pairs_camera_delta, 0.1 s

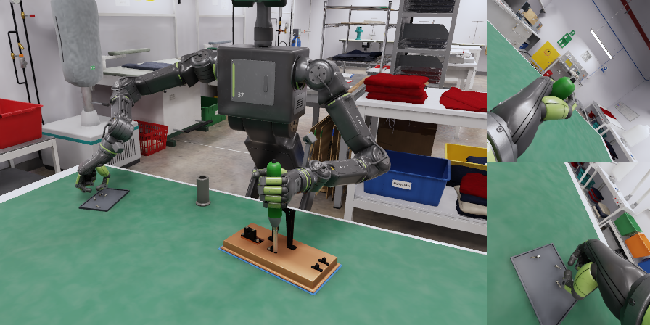R -483 96 1245, -1 93 36, -93 13 -35, 3, tips 17 34 106, 18 60 108, 6 44 74, -10 40 66, -21 39 59. L 8 45 860, -99 1 -16, -16 -22 96, 0, tips 36 -63 103, 20 -36 70, 6 -34 70, -9 -31 65, -21 -30 63. Base. Camera 562, 1 -93 -36

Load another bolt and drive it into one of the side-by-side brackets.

R: position x=+0 y=+0 z=+0 grip=-1 thumb thumb_x=+0 thumb_y=+0 thumb_z=+0 index index_x=+0 index_y=+0 index_z=+0 middle middle_x=+0 middle_y=+0 middle_z=+0 ring ring_x=+0 ring_y=+0 ring_z=+0 little little_x=+0 little_y=+0 little_z=+0 | L: position x=+1 y=-1 z=-1 rotation rx=+0.5 ry=-0.4 rz=+0.8 thumb thumb_x=-1 thumb_y=-2 thumb_z=-2 index index_x=+1 index_y=-8 index_z=-13 middle middle_x=+0 middle_y=-11 middle_z=-14 ring ring_x=-1 ring_y=-12 ring_z=-12 little little_x=+0 little_y=-10 little_z=-16 | base forward=+0 left=+0 turn_left=+0.0
